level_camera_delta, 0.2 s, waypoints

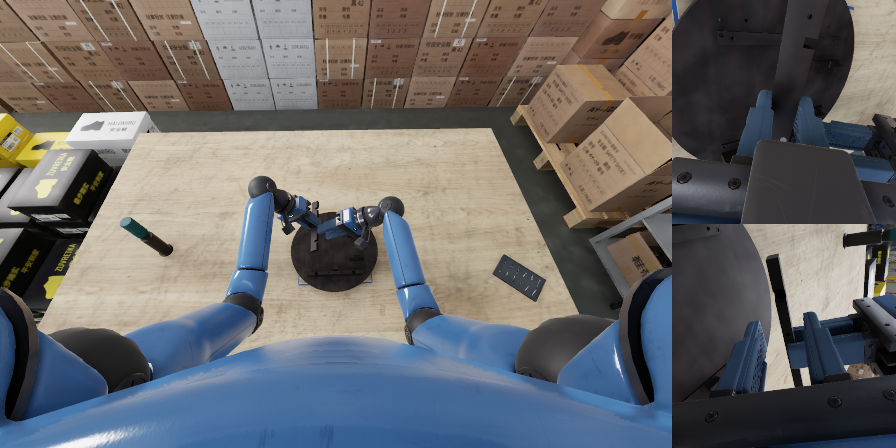R -34 722 387, -83 55 -2, -55 -83 -1, 35. L -75 737 427, 55 84 2, 84 -55 2, 22. Base. Camera 856, 0 87 50, 100 0 0

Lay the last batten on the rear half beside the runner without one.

R475515501500500497494 L500500500500501500478 B500499500
